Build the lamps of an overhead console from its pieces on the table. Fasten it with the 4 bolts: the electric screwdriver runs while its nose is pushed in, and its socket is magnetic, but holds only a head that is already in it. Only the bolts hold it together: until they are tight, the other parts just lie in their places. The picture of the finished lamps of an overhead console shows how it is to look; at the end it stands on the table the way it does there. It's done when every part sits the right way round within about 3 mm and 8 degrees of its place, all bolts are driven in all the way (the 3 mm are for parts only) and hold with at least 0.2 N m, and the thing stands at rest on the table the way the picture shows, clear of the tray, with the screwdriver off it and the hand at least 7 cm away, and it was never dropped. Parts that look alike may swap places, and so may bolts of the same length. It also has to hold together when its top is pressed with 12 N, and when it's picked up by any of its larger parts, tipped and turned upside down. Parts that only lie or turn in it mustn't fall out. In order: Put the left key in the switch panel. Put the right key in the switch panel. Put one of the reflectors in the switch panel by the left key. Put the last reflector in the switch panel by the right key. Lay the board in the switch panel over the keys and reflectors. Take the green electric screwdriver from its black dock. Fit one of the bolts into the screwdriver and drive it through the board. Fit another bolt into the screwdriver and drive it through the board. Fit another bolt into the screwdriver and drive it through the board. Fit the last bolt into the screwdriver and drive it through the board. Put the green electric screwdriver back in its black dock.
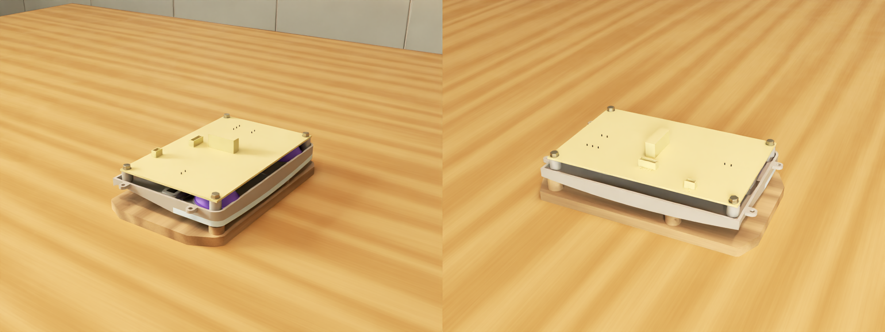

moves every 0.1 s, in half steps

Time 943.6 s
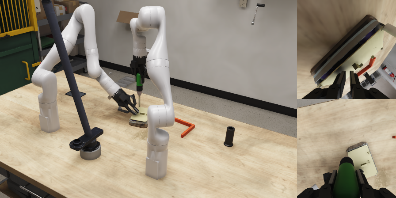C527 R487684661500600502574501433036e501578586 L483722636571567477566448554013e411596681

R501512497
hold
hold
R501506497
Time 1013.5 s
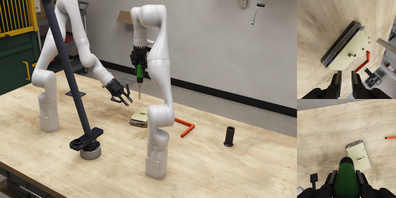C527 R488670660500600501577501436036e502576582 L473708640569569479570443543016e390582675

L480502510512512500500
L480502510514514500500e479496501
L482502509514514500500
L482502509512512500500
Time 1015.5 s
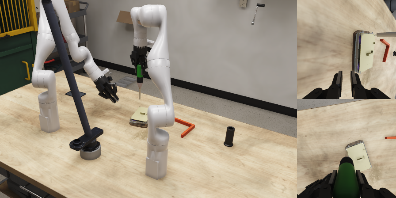C527 R488670660500600501577501436036e502576582 L453710650559578483574438474016e371577671

L484502508510514501500
L484502508510514501500
L484502508512514500500
L482502509513514501500
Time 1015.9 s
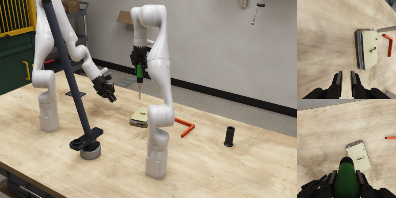C527 R488670660500600501577501436036e502576582 L449710652557580483571441461016e367577671

L482504509513514501500
L482502509512514500500
L482502509510516501500
L480502510510516501500
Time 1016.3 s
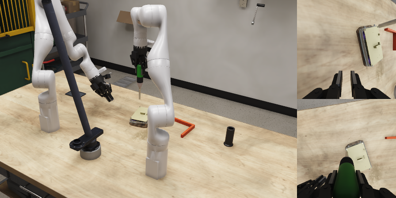C527 R488670660500600501577501436036e502576582 L445711654555582484566445448016e366575668

L480502510510516501500
L480502510511514502500
L482504509511514502500
L484504508510514501500
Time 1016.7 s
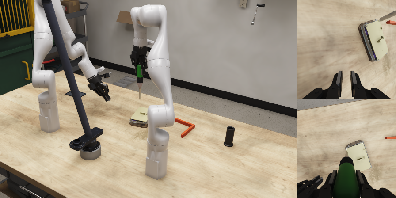C527 R488670660500600501577501436036e502576582 L441711656553584485560451437016e366573665

L483502511512516500500
L481502512512516500500
L480502510510514501500
L481502507510516501500
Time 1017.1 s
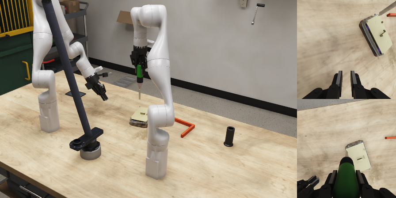C527 R488670660500600501577501436036e502576582 L437712658551585486553455428016e365572663

L483502506510516501500
L482502509510514501500
L483500511509516504500
L482500509509516504500
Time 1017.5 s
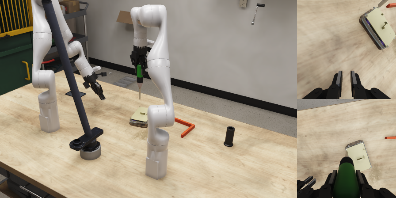C527 R488670660500600501577501436036e502576582 L433712660549586486544462419016e365571661

L482502509510516501500
L480502510510516501500
L482502509508516502500
L482502509510516501500
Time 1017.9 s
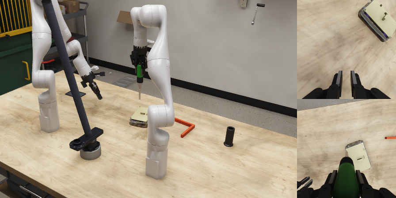C527 R488670660500600501577501436036e502576582 L429712663546588487533469411016e364570659

L482502509510516501500
L482500509508516502500
L482500509508516502500
L483502511510516501500
